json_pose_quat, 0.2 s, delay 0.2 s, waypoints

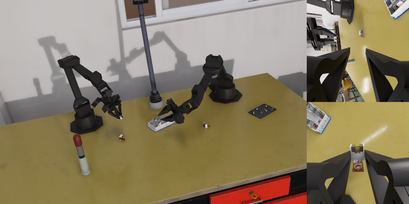R 323 -272 167, 17 30 -94, 86 -51 -1, 21. L 386 -52 147, -33 -84 -42, 14 39 -91, 28. Camera 1875 -343 1095, -86 15 -49, 23 97 -10
{"right": {"position": [0.323, -0.272, 0.167], "rotation": [0.090, -0.857, -0.485, -0.152], "gripper": 0.021}, "left": {"position": [0.386, -0.052, 0.147], "rotation": [0.103, -0.154, -0.828, 0.529], "gripper": 0.028}}

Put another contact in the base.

{"right": {"position": [0.352, -0.189, 0.150], "rotation": [0.099, -0.843, -0.505, -0.157], "gripper": 0.011}, "left": {"gripper": 0.023}}
